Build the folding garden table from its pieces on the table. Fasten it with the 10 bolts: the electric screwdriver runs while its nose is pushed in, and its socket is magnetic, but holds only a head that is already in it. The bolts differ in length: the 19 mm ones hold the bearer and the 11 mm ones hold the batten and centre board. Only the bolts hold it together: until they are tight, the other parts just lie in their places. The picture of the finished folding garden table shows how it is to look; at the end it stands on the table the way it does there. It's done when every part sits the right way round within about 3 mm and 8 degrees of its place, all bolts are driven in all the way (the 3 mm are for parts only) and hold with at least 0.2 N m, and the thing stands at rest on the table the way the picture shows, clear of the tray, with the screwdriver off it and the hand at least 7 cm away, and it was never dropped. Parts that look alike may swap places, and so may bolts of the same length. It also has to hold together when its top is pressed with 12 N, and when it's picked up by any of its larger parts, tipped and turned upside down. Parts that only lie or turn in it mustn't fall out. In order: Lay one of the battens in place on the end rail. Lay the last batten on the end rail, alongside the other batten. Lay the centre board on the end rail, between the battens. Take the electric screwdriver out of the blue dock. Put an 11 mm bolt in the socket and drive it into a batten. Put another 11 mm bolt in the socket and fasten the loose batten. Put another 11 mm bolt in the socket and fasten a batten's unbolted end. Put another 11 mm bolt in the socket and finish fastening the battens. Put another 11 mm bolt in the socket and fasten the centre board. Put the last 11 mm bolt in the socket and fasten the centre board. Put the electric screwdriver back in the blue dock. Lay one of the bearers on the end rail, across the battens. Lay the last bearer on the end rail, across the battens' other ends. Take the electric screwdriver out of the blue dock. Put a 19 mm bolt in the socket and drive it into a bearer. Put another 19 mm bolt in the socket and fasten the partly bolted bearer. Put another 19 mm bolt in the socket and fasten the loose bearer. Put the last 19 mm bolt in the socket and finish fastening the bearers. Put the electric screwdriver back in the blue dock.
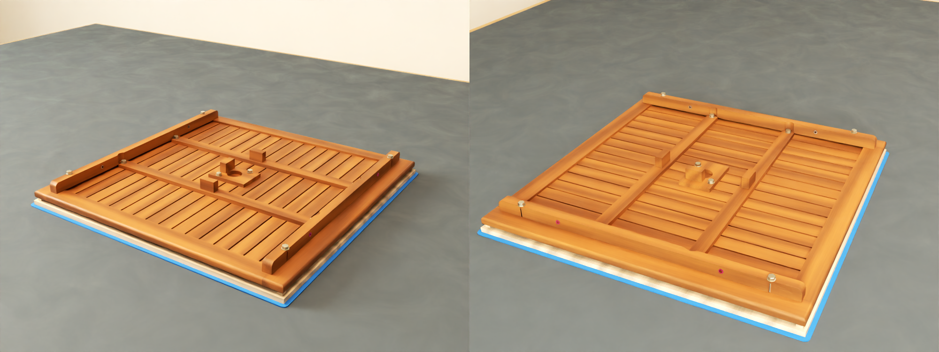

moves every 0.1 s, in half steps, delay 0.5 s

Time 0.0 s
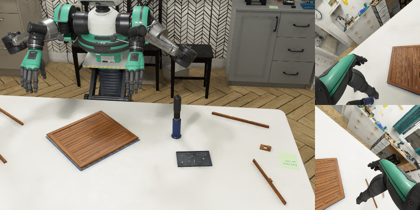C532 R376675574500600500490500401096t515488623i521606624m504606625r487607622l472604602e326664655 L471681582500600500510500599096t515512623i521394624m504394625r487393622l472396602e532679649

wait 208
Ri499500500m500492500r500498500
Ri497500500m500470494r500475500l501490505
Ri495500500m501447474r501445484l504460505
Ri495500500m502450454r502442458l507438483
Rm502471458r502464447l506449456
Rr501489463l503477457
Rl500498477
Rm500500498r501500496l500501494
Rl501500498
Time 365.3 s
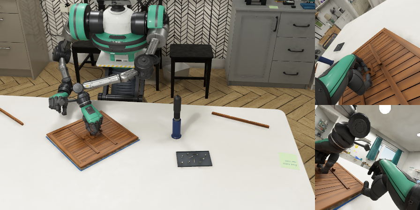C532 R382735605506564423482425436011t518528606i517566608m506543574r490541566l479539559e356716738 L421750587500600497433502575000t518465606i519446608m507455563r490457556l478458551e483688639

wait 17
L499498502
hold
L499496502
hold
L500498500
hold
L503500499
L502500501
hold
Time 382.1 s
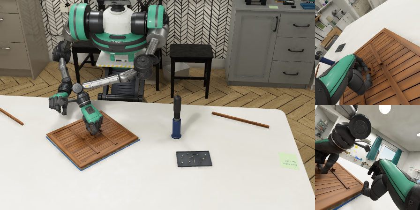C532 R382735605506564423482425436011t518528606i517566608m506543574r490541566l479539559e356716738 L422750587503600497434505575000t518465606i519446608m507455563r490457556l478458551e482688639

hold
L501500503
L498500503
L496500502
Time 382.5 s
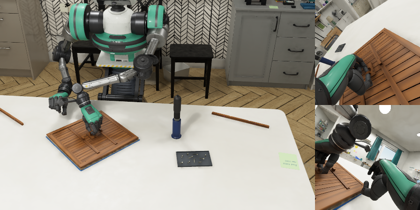C532 R382735605506564423482425436011t518528606i517566608m506543574r490541566l479539559e356716738 L422750587503600497434505575000t518465606i519446608m507455563r490457556l478458551e482688639

L498500499
hold
L501500498
hold
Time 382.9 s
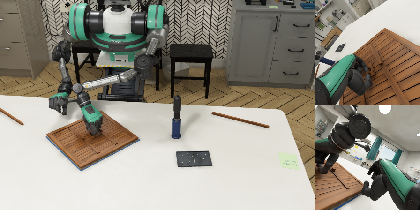C532 R382735605506564423482425436011t518528606i517566608m506543574r490541566l479539559e356716738 L422750587503600497434505575000t518465606i519446608m507455563r490457556l478458551e482689639

hold
L500500500
hold
hold
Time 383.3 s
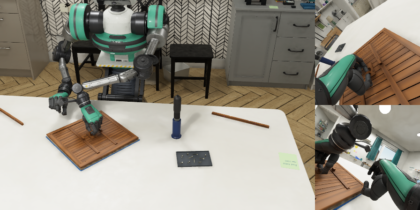C532 R382735605506564423482425436011t518528606i517566608m506543574r490541566l479539559e356716738 L422750587503600497434505575000t518465606i519446608m507455563r490457556l478458551e482689639

hold
hold
hold
hold
hold
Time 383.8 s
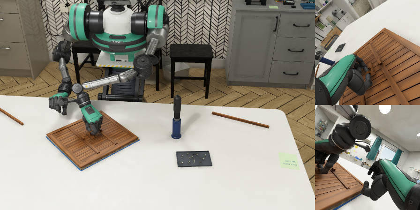C532 R382735605506564423482425436011t518528606i517566608m506543574r490541566l479539559e356716738 L422750587503600497434505575000t518465606i519446608m507455563r490457556l478458551e482689639

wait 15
Lt500495498
hold
hold
hold
hold
L501500503
L501498503
L502496501
L500492500
L500488500
L500488500
L500490500
L498494499
